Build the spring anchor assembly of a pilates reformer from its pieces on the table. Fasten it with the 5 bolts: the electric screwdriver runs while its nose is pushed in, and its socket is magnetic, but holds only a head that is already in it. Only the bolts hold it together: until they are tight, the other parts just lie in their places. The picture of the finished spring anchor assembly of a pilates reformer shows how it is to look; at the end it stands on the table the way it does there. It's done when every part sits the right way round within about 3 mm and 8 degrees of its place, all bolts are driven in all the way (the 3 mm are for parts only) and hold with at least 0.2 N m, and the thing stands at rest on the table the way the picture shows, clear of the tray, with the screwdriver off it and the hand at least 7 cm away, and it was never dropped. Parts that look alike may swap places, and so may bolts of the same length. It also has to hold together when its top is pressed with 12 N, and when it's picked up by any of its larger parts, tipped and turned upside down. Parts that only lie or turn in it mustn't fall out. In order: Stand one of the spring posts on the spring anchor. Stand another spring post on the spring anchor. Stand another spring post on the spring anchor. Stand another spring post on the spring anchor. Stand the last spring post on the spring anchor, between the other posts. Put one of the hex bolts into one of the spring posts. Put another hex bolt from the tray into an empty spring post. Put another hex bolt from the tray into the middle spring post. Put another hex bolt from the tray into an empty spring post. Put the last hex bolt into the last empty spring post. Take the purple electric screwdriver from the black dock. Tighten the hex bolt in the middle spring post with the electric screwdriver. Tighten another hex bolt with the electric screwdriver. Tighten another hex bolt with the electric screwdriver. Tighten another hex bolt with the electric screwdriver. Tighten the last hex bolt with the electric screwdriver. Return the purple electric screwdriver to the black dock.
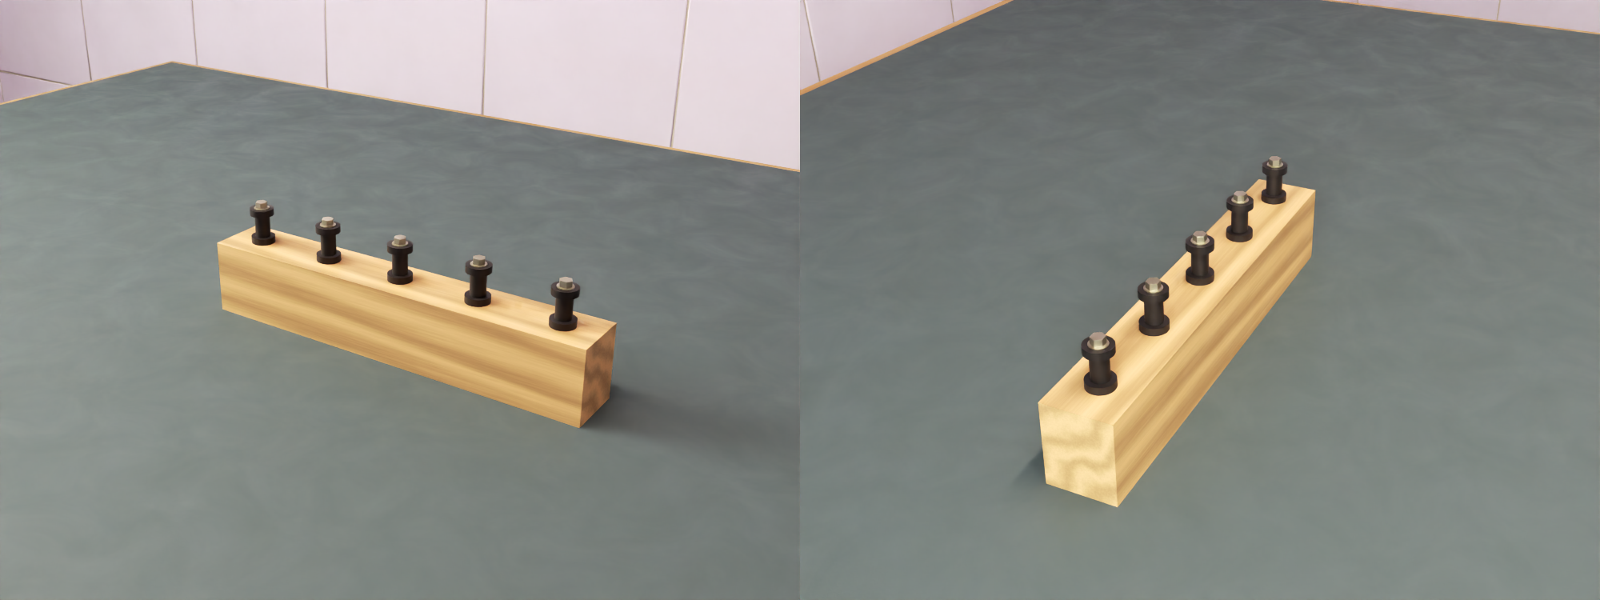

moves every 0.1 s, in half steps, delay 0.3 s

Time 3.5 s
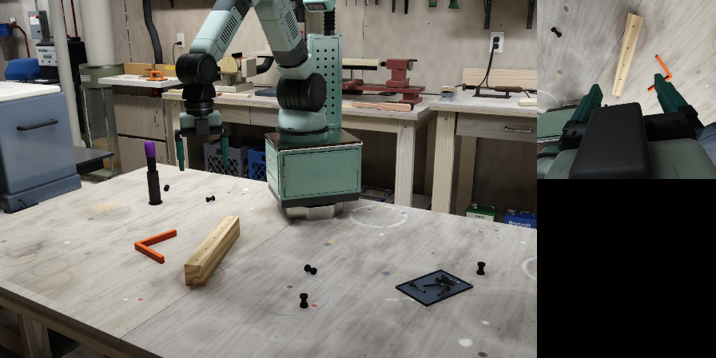C518 R458592558500600500402500479094e497483610

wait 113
R509506499503498501500
R527520498505494501500
R545534496505488501500
R562546491505484501500
R573554489500482500462
R577562489495480499500
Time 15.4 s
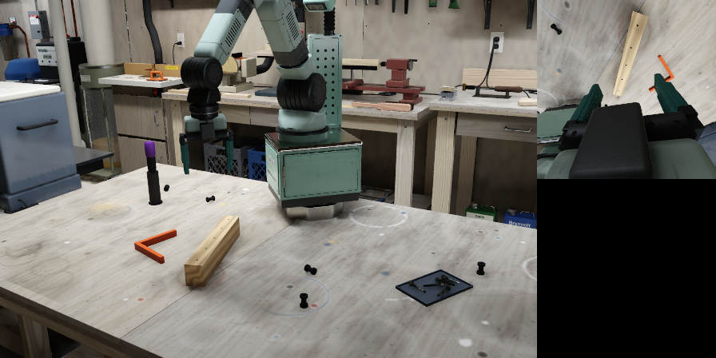C518 R461594558499600502403500477094e497483609

R579566487488478496500
R581568486480480491500
R581566486476480487500
R574560488473482486500
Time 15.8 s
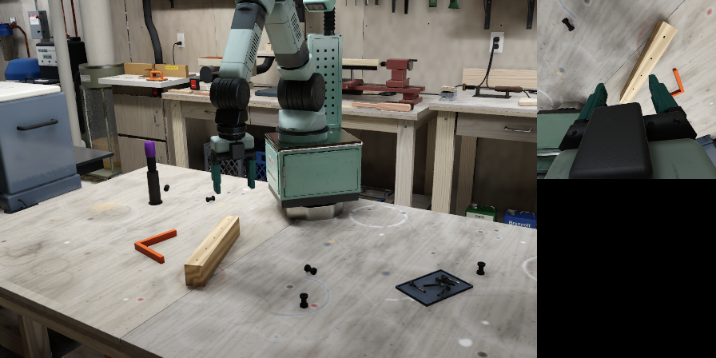C518 R478608556499600501408500462068e500486603

R571558490471484483500
R561554489471486483500
R556550488470486481500
R552548490469488479500
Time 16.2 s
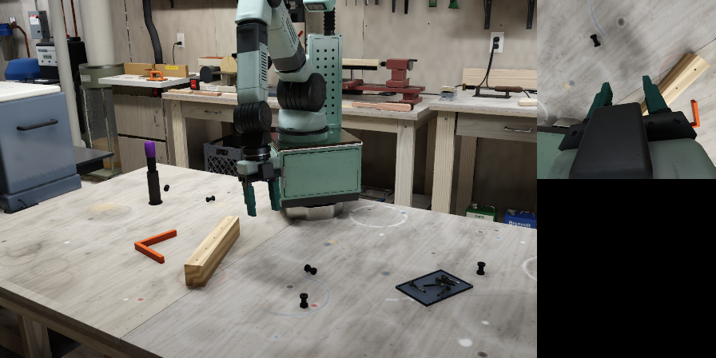C518 R494621554508599486413500450056e495490599

R551552488469490479500
R549556484471490480500
R541560487477492481500
R527560491485494486500
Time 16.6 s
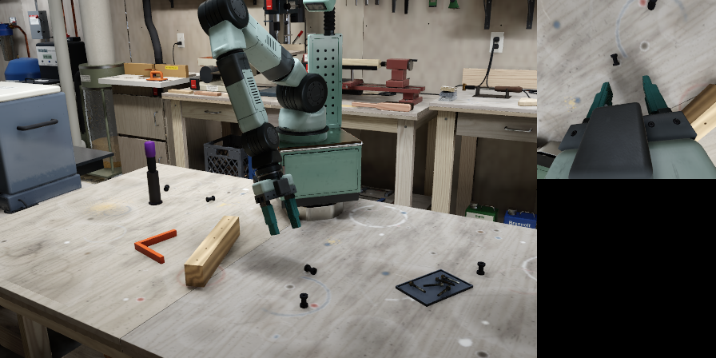C518 R509634551527590464420500440056e472505598

R516554492490498492500
R509542495
R502524496
hold
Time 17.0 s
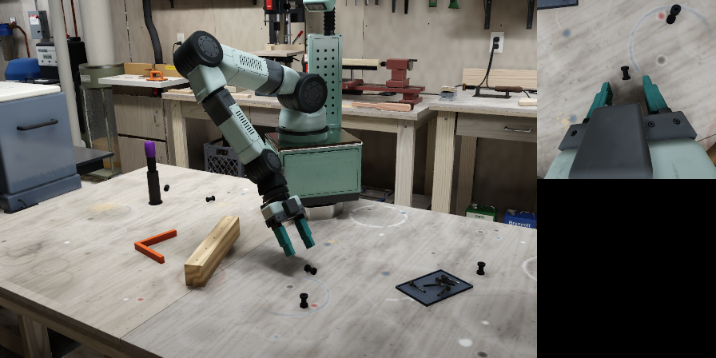C518 R517647549539580454423500436056e455529597

R500502500
hold
hold
hold
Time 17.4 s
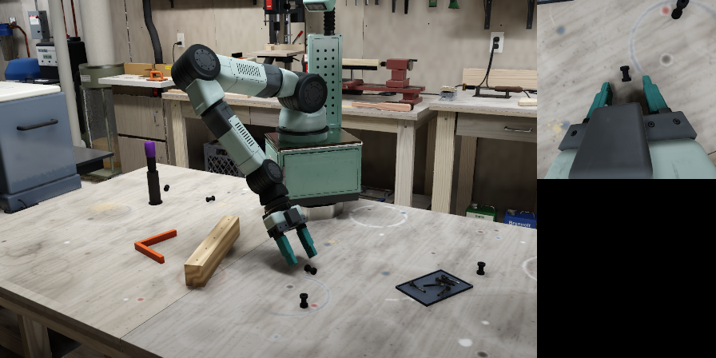C518 R517651548539579453423500436056e453537595

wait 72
R500500500500498500486
R503498498501498502500
R506494491506500506500
R509496488510500508500
R508502486510500508500
R507510489509502506500
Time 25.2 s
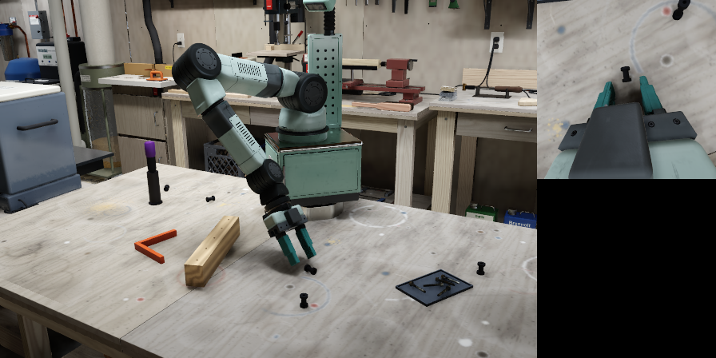C518 R518651548539580454423500436042e453537594

R508514493
R504514495501500502500
R502512499
R503508498
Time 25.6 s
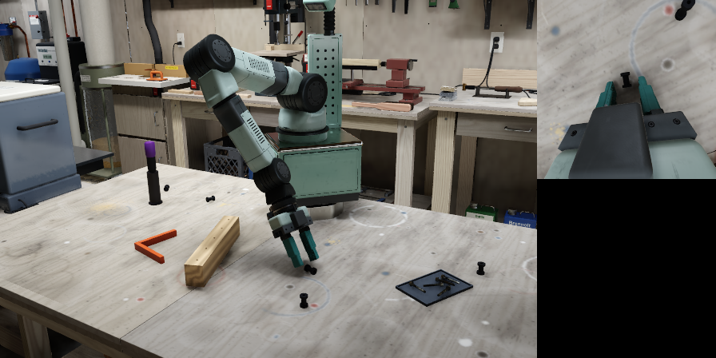C518 R520652545534585459423500436042e463531586

R503506498
R502504499
hold
R499500498500500500460
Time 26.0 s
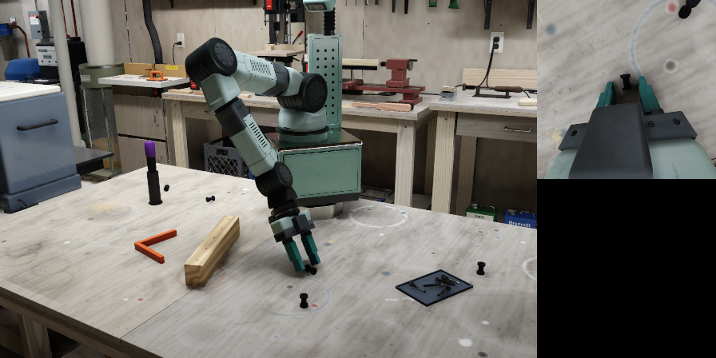C518 R520654545534585459423500436042e464533584

R500500500500500500460
R500500500500500500460
R500500500500500500466
hold
hold
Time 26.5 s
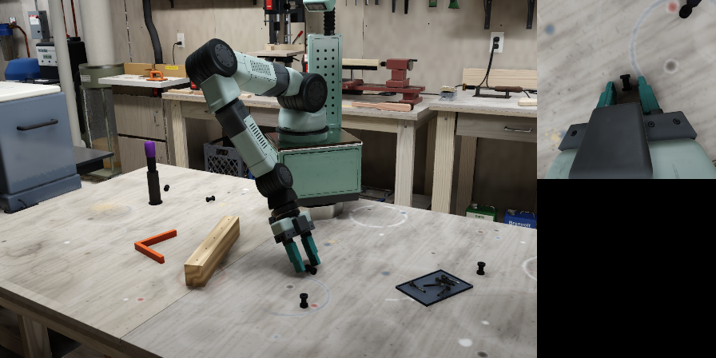C518 R521655544534585459423500436034e464534584

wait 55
R502486499
R501462497
R486444497505496504500
R467438499510490508500
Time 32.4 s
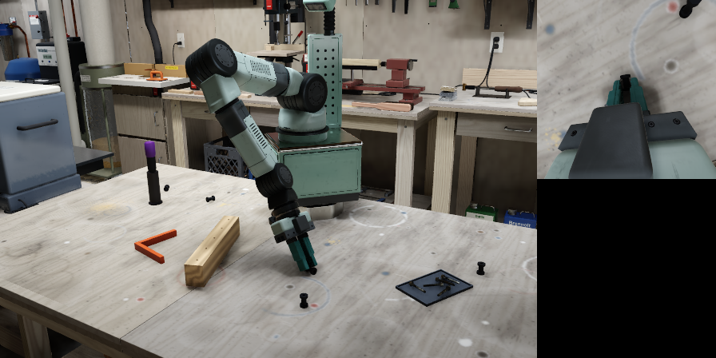C518 R521654544534585459423500436017e464534584

R448448499515486514500
R433464501521484520500
R431476502525484522500
R435482504524486525500
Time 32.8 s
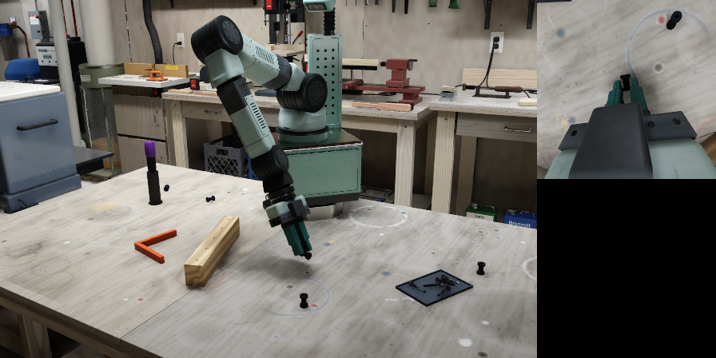C518 R516642544532588465426500432017e468520588

R436486506524488528500
R440492508524492528500
R442494512525494529500
R446496511525494529500
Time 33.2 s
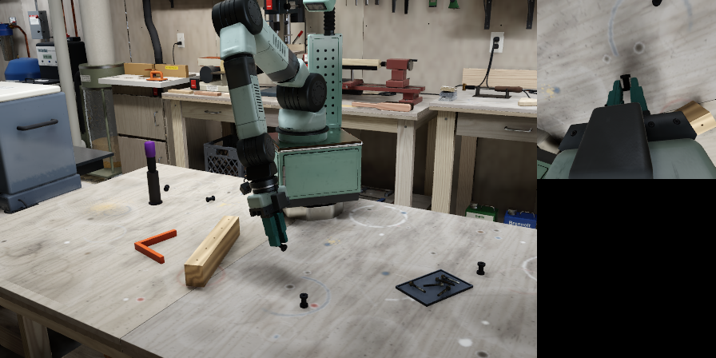C518 R501637545518597484435500424017e482507588

R449496508523494530500
R449496508523496530500
R449496508523496530500
R451496508523498530500
